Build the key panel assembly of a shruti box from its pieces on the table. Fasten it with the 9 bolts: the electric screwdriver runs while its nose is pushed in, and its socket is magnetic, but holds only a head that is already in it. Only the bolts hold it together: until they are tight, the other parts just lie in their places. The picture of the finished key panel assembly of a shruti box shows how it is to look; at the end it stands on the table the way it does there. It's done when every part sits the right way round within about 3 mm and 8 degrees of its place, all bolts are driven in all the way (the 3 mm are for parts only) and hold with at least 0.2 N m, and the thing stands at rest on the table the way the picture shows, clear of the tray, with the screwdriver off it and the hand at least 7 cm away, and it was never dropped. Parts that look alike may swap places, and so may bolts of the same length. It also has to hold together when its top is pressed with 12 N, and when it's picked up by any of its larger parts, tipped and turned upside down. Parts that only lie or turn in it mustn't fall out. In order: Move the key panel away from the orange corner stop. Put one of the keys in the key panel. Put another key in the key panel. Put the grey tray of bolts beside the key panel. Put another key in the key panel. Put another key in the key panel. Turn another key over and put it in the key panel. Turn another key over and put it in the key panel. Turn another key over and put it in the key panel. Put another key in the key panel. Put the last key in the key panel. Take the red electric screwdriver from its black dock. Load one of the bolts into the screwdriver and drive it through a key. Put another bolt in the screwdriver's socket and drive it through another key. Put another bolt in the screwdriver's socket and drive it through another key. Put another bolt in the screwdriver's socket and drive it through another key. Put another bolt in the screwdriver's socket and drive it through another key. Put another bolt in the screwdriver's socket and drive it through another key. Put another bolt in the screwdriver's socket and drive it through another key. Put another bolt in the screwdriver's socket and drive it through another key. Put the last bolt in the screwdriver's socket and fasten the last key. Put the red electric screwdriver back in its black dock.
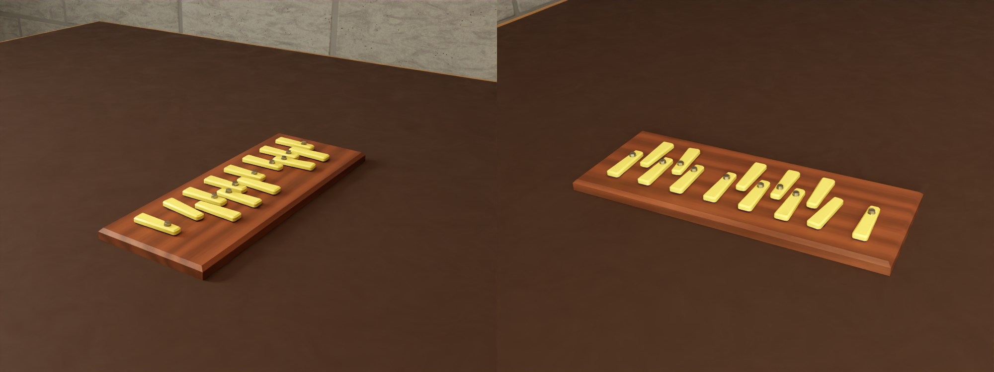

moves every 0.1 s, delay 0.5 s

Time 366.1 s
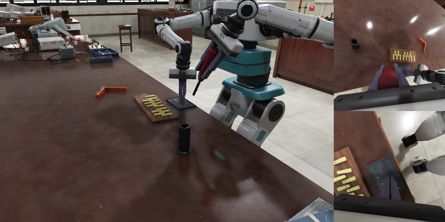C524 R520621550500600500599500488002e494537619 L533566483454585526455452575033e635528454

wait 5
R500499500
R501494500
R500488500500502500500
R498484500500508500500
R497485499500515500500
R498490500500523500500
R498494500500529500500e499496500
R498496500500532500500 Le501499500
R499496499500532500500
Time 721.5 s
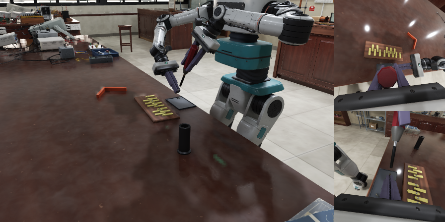C524 R514607549541562433414500448002e497536663 L521573532449583522455452575033e600522456

hold
hold
hold
hold
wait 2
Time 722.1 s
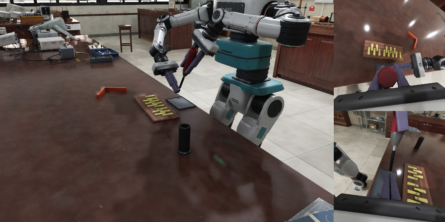C524 R514607549541562433414500448002e497536664 L521575533449583522455452575033e598524457

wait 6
L499501501
L497503502
R500499501 L498503502
L499502502
L500502502
L500501502
L500500501
L500500501
hold
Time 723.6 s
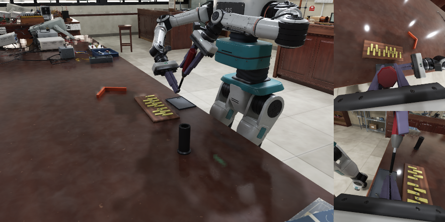C524 R514607549541562433414500448002e497536664 L520576533449583522455452575033e597525457

L500500501
hold
hold
hold
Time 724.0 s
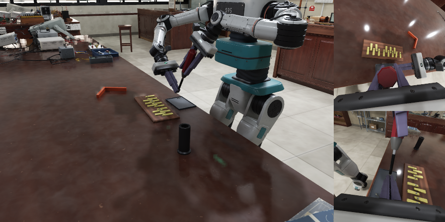C524 R514607549541562433414500448002e497536664 L520577534449583522455452575033e597525457

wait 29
L500499501
hold
hold
hold
hold
hold
hold
hold
hold
hold
hold
hold
hold
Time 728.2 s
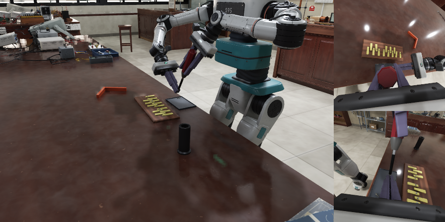C524 R514607549541562433414500448002e497536664 L520577535449583522455452575033e596525458

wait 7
L500500501
L500501501
L500503502
L499504502
L499504503
L499504503
L499504502
hold
hold
hold
